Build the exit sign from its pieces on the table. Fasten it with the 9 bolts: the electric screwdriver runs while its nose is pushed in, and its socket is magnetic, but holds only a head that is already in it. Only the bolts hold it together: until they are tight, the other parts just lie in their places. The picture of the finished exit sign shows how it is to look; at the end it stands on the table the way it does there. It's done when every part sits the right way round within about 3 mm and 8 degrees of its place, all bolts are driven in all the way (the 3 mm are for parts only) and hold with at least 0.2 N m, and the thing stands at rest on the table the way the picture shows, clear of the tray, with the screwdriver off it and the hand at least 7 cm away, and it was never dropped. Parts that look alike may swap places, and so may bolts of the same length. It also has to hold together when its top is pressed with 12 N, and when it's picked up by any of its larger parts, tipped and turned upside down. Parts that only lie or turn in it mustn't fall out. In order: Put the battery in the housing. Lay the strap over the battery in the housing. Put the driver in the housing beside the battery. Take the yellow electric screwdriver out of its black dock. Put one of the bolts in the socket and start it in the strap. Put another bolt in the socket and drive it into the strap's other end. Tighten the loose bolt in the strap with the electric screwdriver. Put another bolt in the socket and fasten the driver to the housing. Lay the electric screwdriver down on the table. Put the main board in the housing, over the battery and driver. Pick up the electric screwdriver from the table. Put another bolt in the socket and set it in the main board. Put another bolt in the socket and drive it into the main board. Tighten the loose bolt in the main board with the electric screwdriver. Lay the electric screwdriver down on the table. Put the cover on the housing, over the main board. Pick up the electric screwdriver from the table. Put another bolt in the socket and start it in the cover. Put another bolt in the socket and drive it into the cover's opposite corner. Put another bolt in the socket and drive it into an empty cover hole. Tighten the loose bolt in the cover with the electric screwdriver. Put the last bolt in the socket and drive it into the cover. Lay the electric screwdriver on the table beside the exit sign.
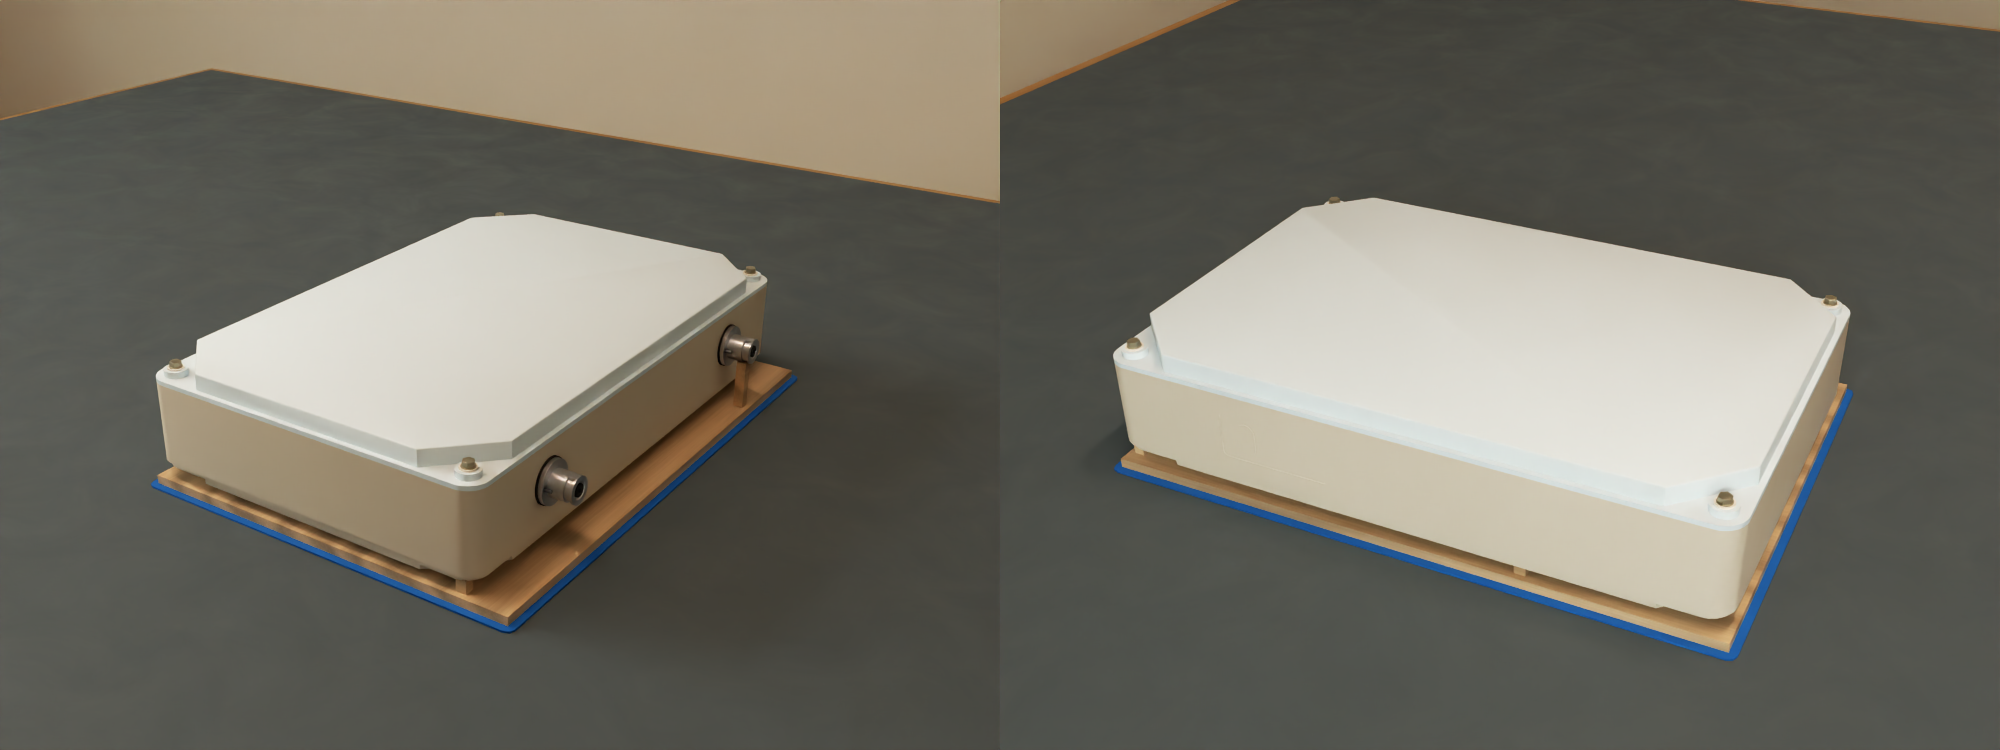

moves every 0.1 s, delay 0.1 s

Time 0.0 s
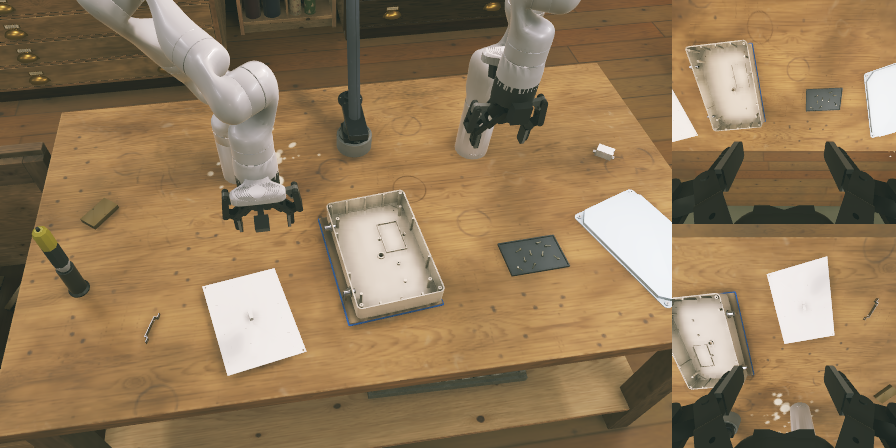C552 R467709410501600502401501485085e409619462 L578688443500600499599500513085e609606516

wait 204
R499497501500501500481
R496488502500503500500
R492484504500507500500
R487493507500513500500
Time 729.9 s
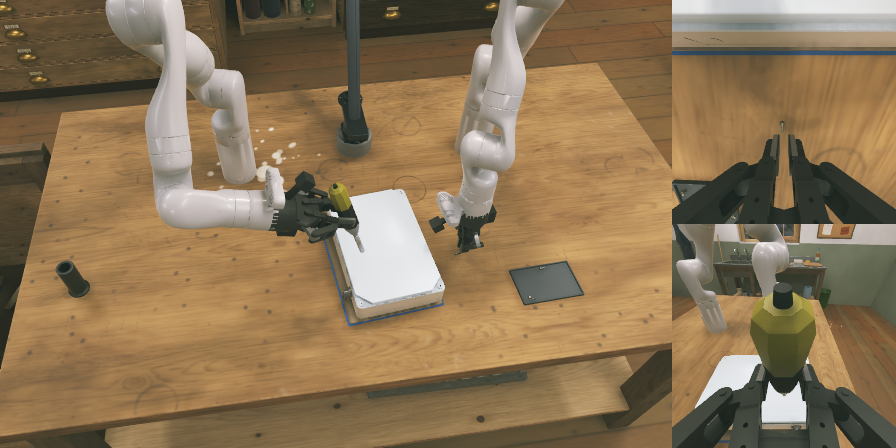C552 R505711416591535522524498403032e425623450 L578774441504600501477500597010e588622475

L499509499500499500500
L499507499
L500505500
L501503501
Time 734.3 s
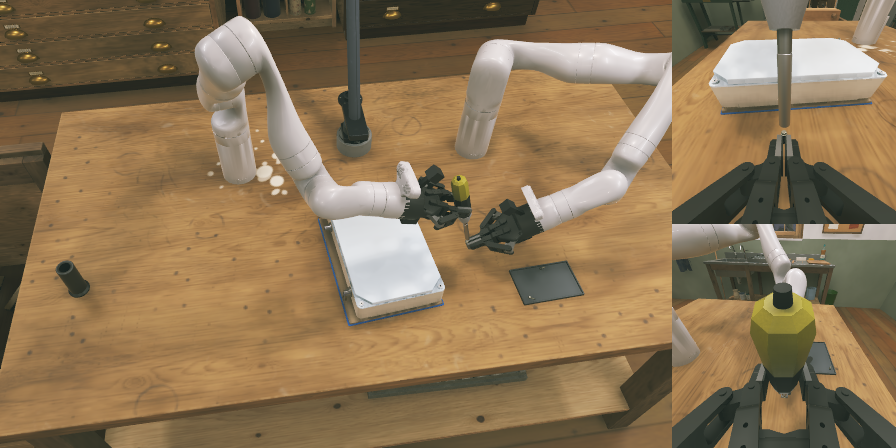C552 R568729438591535521524498403032e458635440 L581767439413547488486500599002e694684499

R500499499 L501499500500500501500
hold
hold
hold
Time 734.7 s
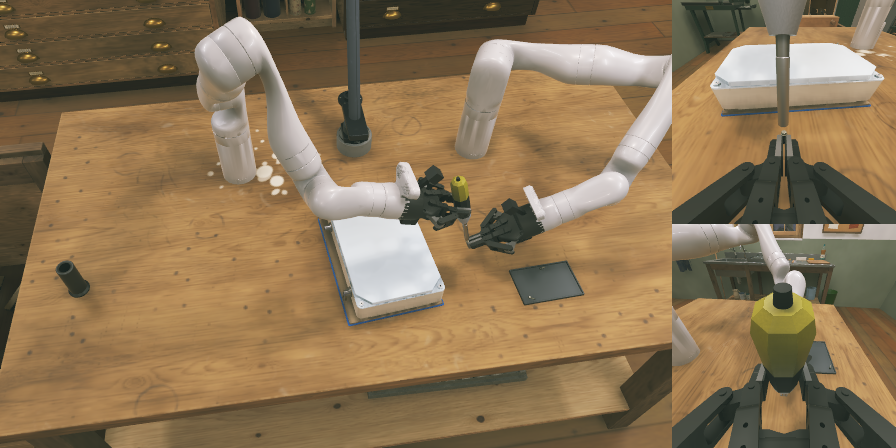C552 R567729438591535521524498403032e458635440 L582767439412545488486500599002e695686500

hold
hold
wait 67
R501501500
R503503501
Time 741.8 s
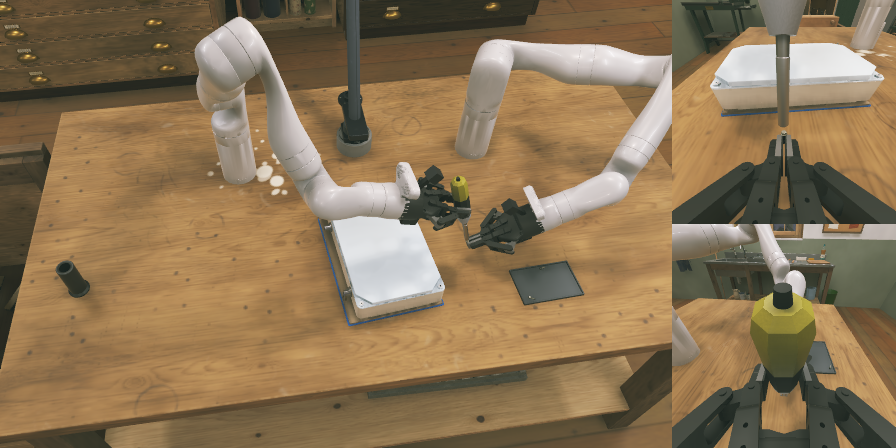C552 R567729438591535521524498403032e458635440 L582767439412545488486500599002e695686500

R503505501
R502505501
R501503500
R502500501
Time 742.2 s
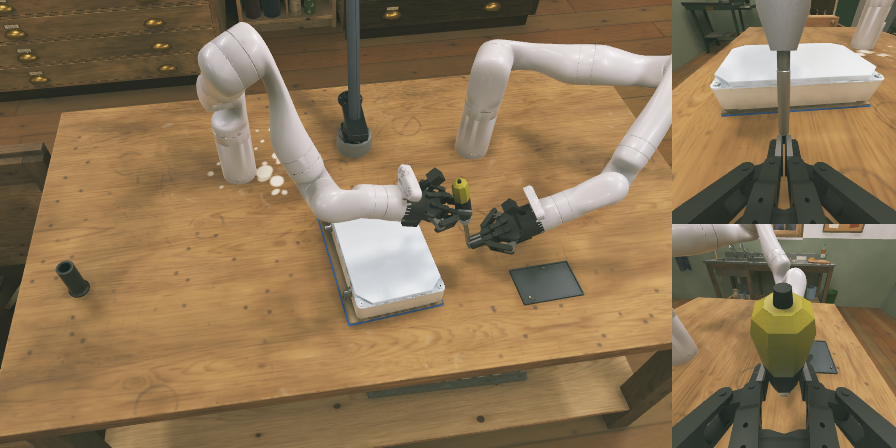C552 R569731438591535521524498403032e460637438 L582767439412545488486500599002e695686500

R500500501 L499500500
R497501500
R497501499
R501500498
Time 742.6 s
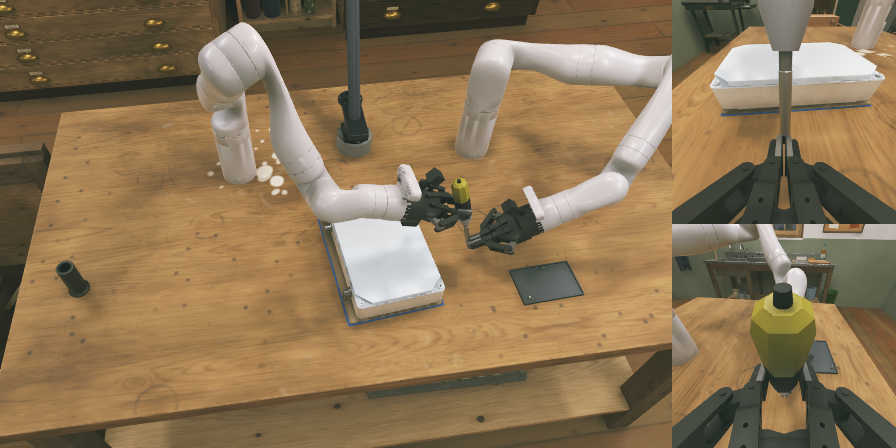C552 R568732438591535521523498403032e460637438 L581767439412545488486500599002e695686500

R502499500
R500498500
hold
R501497499
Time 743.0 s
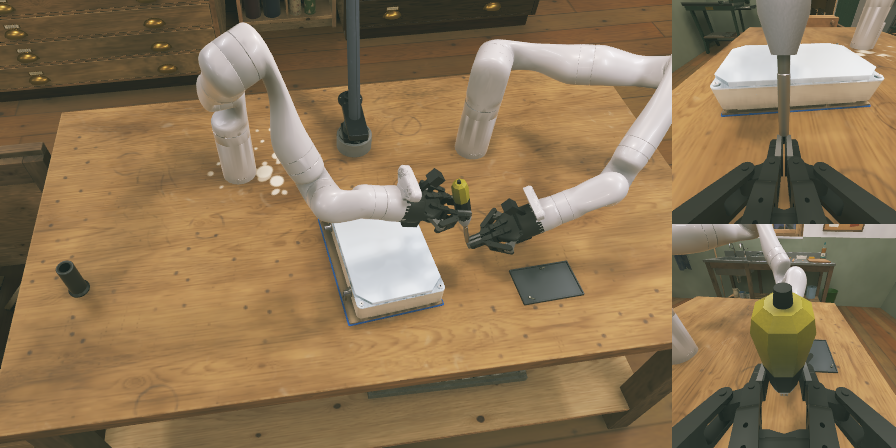C552 R568732438591535521524498403032e460637438 L581767439412545488486500599002e695686500

R501497498
R499498498
hold
R500499499
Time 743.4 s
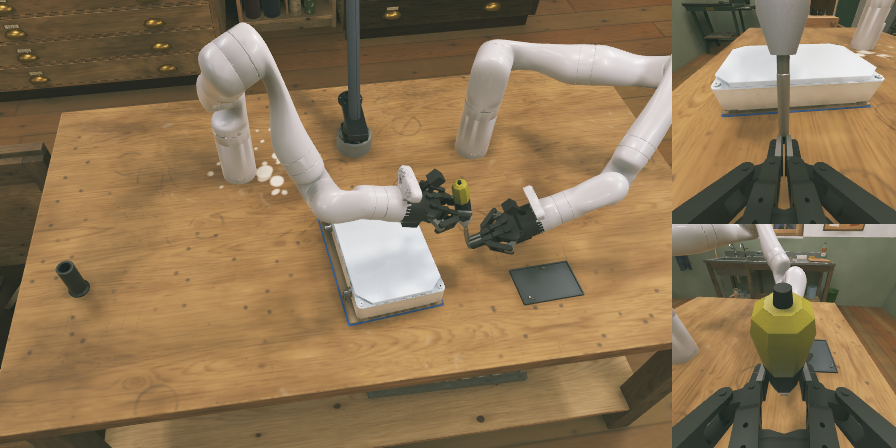C552 R568732438591535522524498403032e460637438 L581767439411545487486500599002e695686500

hold
hold
hold
R500498499
hold
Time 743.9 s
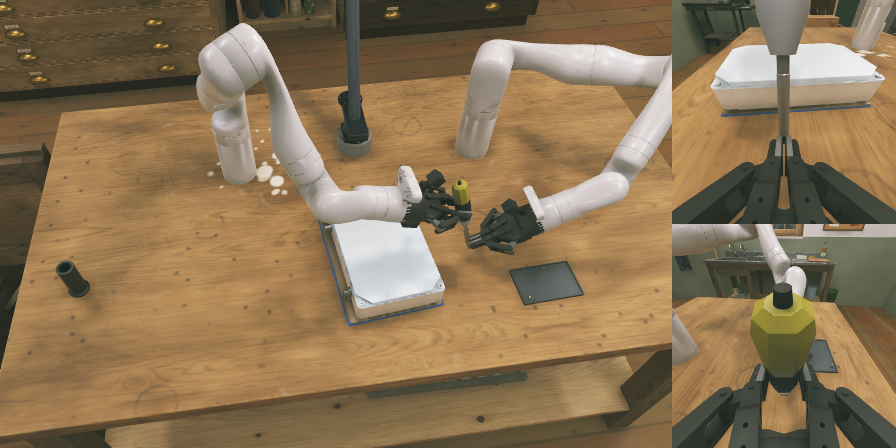C552 R568732438591535522524499403032e460637438 L581767439412545487486500599002e695686500

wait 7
R501500500
R502502501
R503504502
R502504501
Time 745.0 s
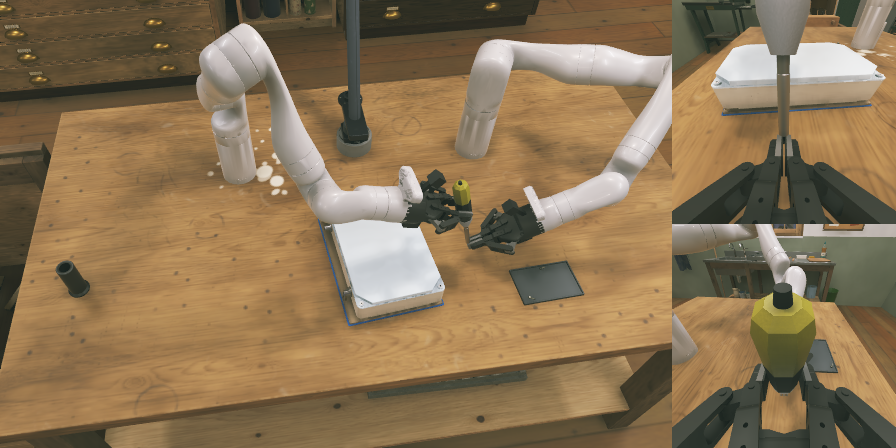C552 R569732438591535522524498403032e460637438 L582767439412545487486500599002e695686500

R501504500
hold
R500502500
R499500500
R499499500
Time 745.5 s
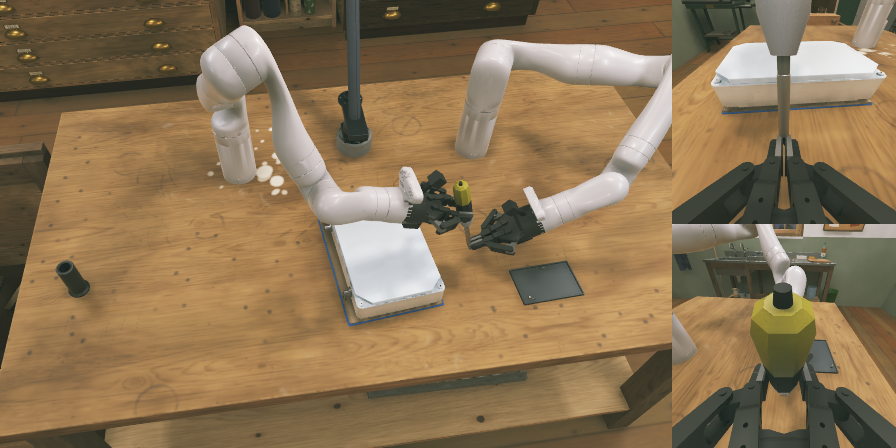C552 R569733438591535522524498403032e460638438 L582767439412546487486500599002e695686500

R499499500
hold
hold
hold
hold
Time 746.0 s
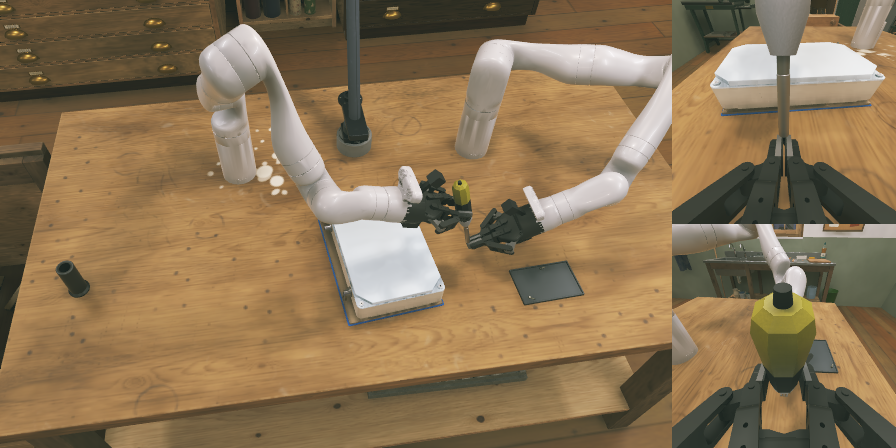C552 R569732438591535522524498403032e460637438 L582767439412545488486500599002e695686500

hold
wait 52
L500500500500500500514
L500500500500500500507
hold
